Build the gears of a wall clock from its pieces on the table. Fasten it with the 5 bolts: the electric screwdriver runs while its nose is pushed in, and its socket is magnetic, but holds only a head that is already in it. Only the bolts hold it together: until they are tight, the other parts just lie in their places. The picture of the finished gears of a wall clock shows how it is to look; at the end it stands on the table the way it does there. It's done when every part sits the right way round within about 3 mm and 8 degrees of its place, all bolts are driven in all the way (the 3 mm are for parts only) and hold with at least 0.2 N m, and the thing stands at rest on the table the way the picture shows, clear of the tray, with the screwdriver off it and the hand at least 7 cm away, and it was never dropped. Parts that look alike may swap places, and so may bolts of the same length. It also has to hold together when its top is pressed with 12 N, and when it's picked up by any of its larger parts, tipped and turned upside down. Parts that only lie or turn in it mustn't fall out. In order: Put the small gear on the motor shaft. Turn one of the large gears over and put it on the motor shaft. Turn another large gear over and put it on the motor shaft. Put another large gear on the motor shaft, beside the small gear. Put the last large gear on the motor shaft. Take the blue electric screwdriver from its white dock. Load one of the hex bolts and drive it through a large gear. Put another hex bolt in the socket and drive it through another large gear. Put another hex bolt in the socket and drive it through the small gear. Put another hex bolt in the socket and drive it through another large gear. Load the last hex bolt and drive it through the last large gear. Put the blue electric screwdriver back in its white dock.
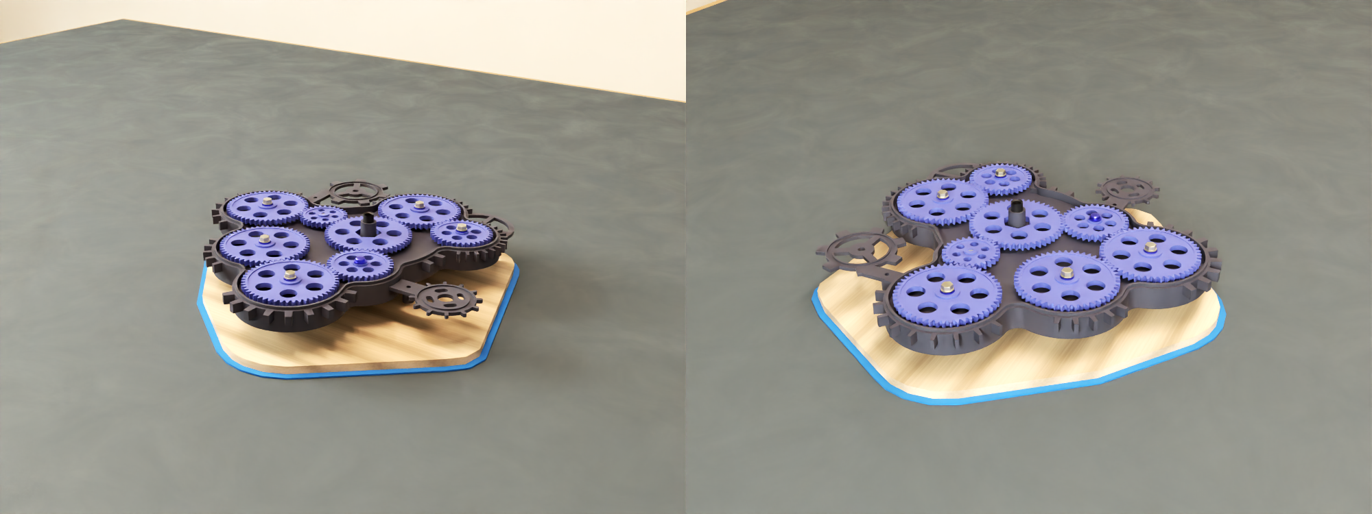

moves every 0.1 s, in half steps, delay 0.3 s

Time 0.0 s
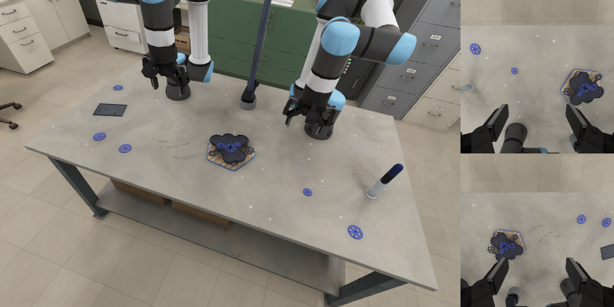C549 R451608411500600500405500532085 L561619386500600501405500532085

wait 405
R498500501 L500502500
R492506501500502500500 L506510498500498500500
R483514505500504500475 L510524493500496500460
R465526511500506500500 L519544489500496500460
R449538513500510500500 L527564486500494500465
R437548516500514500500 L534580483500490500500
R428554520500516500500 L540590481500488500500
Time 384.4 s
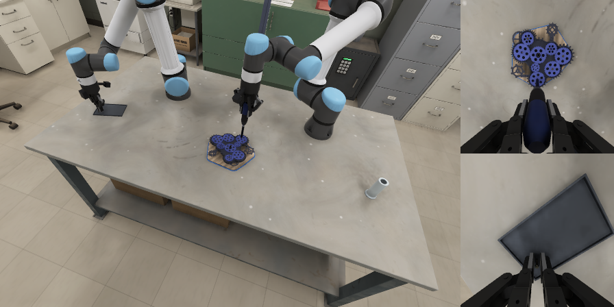C549 R335695490500600500582500442011 L521649442500600499422500562030

L500478500
L500478500
R500500500500500500497 L500484500
L500490500
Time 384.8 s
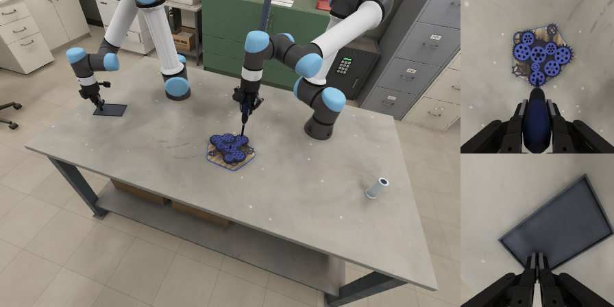C549 R335695490500600500582500442002 L521646442500600499422500562030

hold
hold
hold
hold
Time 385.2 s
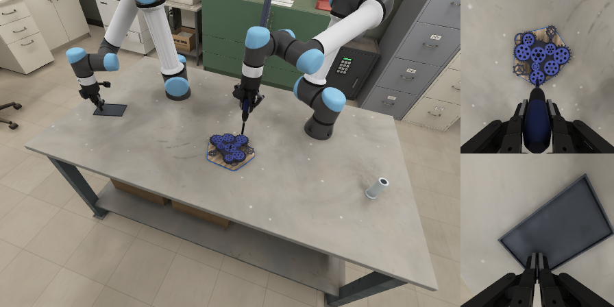C549 R335695490500600500582500442002 L521644442500600499422500562030

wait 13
L500500500
L500502500
L500506500
L500510500
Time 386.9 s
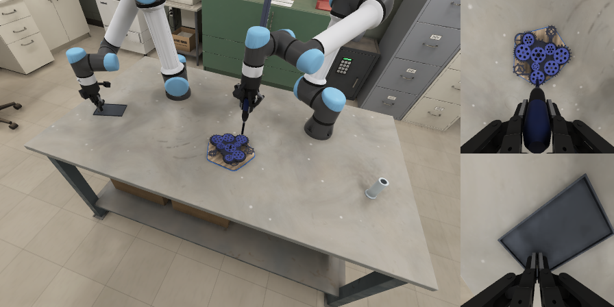C549 R335695490500600500582500442002 L521644442500600499422500562030

L500512500
L500510500
L500510500
L500510500
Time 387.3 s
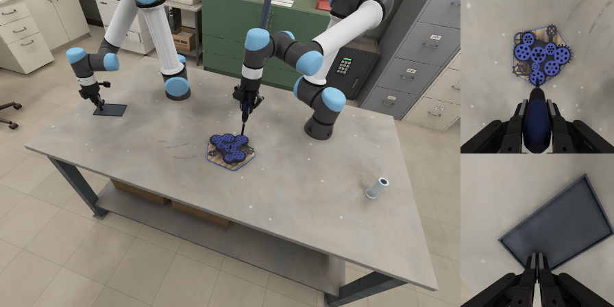C549 R335695490500600500582500442002 L521646442500600499422500562030

L500510500
L500508500
L500506500
L500504500
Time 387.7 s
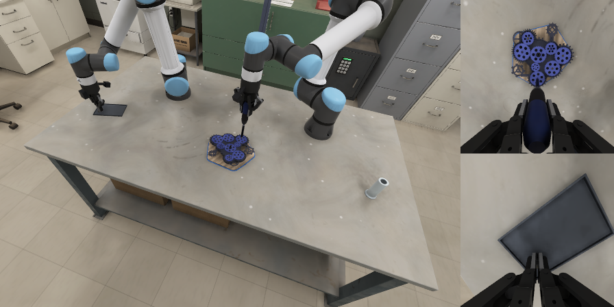C549 R335695490500600500582500442002 L521649442500600499422500562030

hold
hold
hold
hold
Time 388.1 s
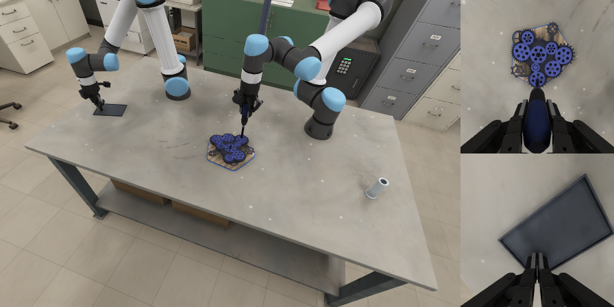C549 R335695490500600500582500442002 L521650442500600499422500562030

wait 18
L500500500
L500504500
L500506500
L500506500
L499508498
hold
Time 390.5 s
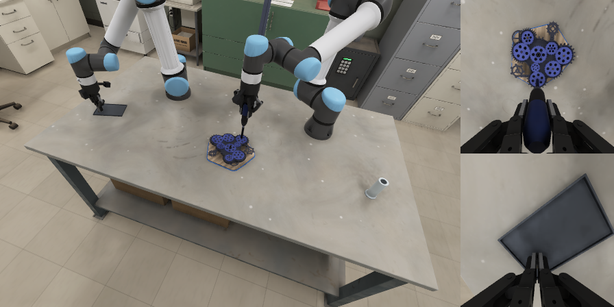C549 R335695490500600500582500442002 L521651442500600499422500562030

L499504498
hold
L502506499
L503506501
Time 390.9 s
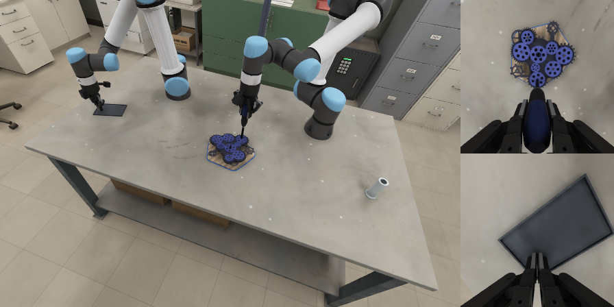C549 R335695490500600500582500442002 L521651442500600500422500562030

L501506502
hold
L498506501
L498506501
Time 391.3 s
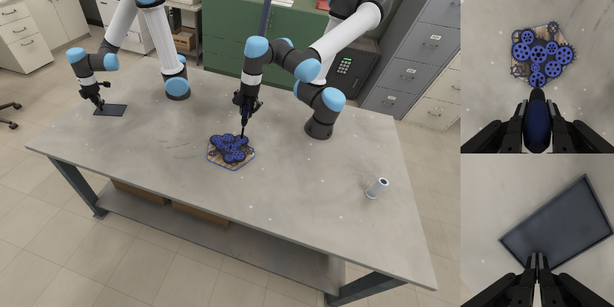C549 R335695490500600500582500442002 L521651442500600500422500562030

hold
L499506498
L499506498501500502500
hold
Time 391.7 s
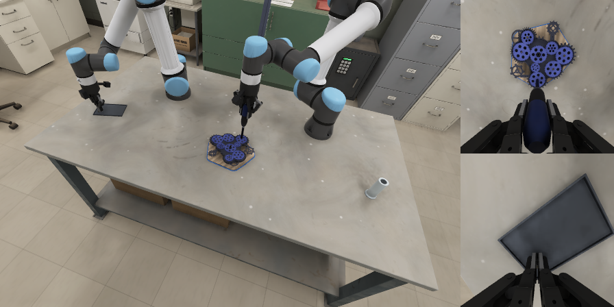C549 R335695490500600500582500442002 L521651442500600499422501562030

L501506502
hold
hold
hold
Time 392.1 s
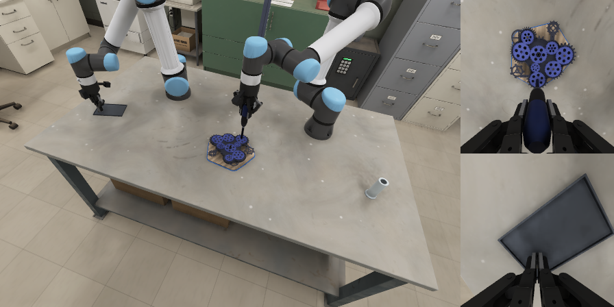C549 R335695490500600500582500442002 L521651442500600500422500562030

hold
hold
L500506500
hold
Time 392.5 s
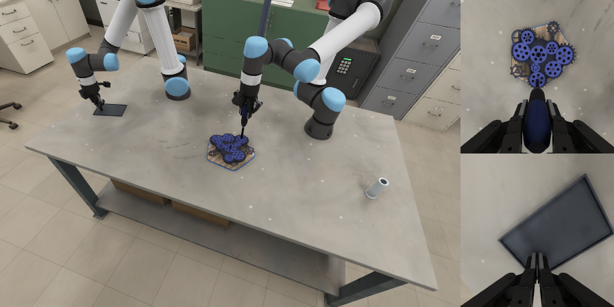C549 R335695490500600500582500442002 L521651442500600500422500562030

hold
hold
L500506500
hold
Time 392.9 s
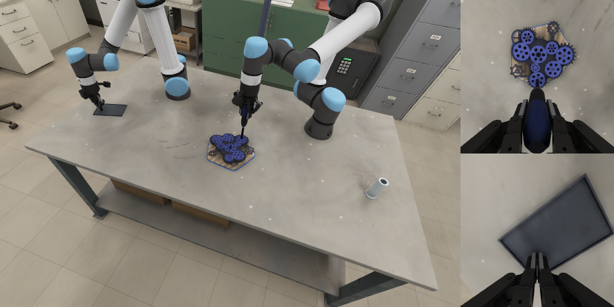C549 R335695490500600500582500442002 L521652442500600500422500562030

R500498500
R500492500 L500506500
R502484499500498500500
R509470496500494496500
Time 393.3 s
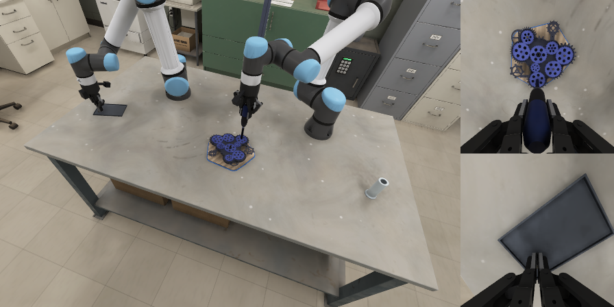C549 R335695490500600500582500442002 L521652442500600500422500562030

R522458490499484492500 L500506500
R539448483496472486500
R555446476494460481500
R568450471492450475500 L500506500
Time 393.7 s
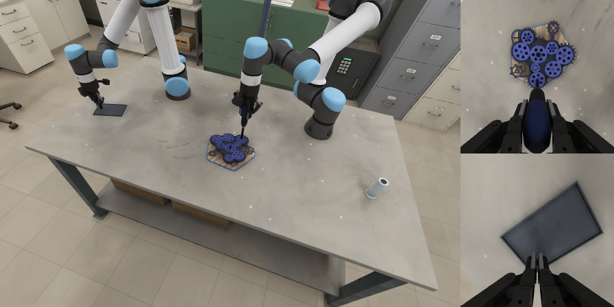C549 R337689489503600500585498447002 L521652442500600500422500562030

R579462466490442472500
R586476463486438469500
R593486462483436466500
R594494461482436464500 L500506500
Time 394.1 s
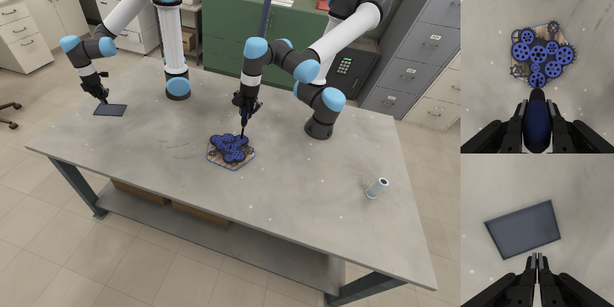C549 R349679484516599498596484475002 L521652442500600500422500562030

R596498461481436462500
R596498461479438461500
R595498459477442462500 L500506500
R594498461477444462500
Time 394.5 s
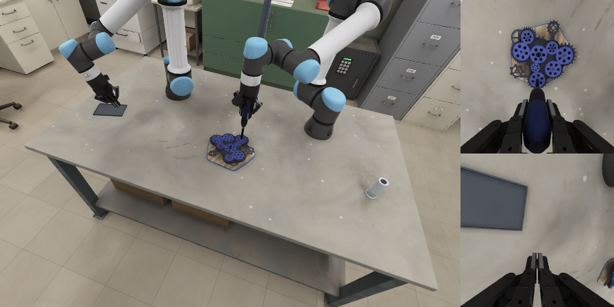C549 R372677474543590502586458531002 L521652442500600500422500562030

R593498462476448460500
R594500461474450461500 L500506500
R596502461474452459500
R596500461475456458500
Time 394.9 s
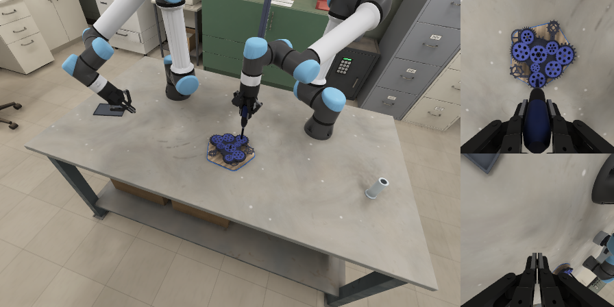C549 R393676466564576511550448569002 L521652442500600500422500562030

R594498459475460458500 L500506500
R596498461475462457500
R594500461475466457500
R594500461475470457500
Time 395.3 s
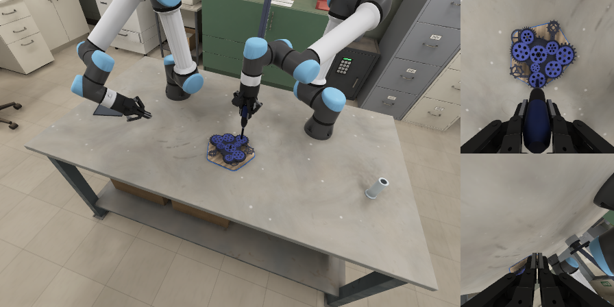C549 R414676457578558524507455589002 L521652442500600500422500562030

R596500461476472456500
R596502461476476456500 L500508500
R592506465478480459500
R587508473483484466500 L500506500
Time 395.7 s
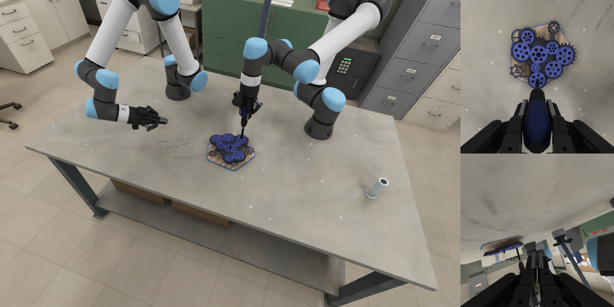C549 R432675449585540534476472593002 L521652442500600500422500562030

R574508485489490474500
R558508497492494482500
R541506504495498489500
R527504506
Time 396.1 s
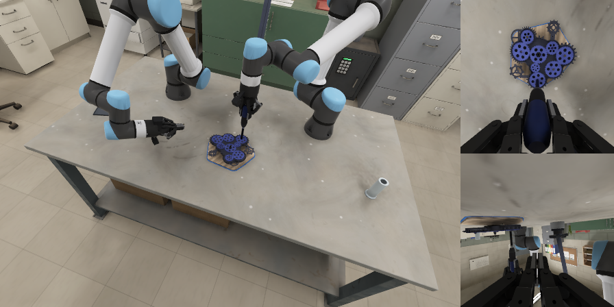C549 R454676443587521544456496590002 L521652442500600500422500562030

R515502504
hold
hold
hold
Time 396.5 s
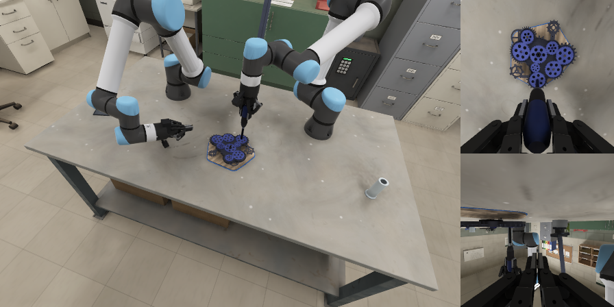C549 R460677444588518545455500589002 L521652442500600500422500562030

hold
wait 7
L501502502
L501496502
L500490500
